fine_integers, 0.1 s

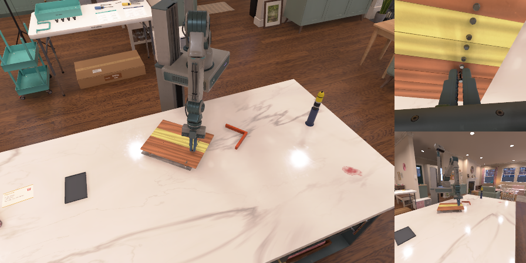R 234 -476 59, 7 -32 -94, 96 27 -2, 6. Base. Camera 631 -1258 1047, -30 64 -70, 91 42 -1
23377,-47601,5895,17344,22878,-3185,613,0,0,0

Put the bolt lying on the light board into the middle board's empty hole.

23367,-47582,6155,17326,22851,-3214,14,-8,-4,3
